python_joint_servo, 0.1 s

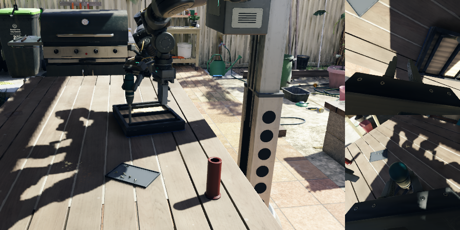R joints 65 8 -101 96 -19 -37 -97, 490 154 195, 39 67 -63, 87 -49 1, 36. L joints 85 44 -113 129 -71 -19 7, 367 281 182, 0 0 -100, 25 -97 0, 28. Torso joints 859. Base. Camera 453 1439 543, -10 -93 -34, -99 10 2
right.servo_j([1.127, 0.135, -1.757, 1.676, -0.325, -0.653, -1.689])
right.gripper.move(0.036)
left.servo_j([1.481, 0.761, -1.978, 2.244, -1.232, -0.335, 0.120])
left.gripper.move(0.028)
torso.move(0.859)
base.move(0.000, 0.000, 0.000)

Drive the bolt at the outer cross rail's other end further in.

right.servo_j([1.132, 0.136, -1.749, 1.688, -0.340, -0.667, -1.673])
right.gripper.move(0.000)
left.servo_j([1.480, 0.762, -1.977, 2.240, -1.231, -0.333, 0.115])
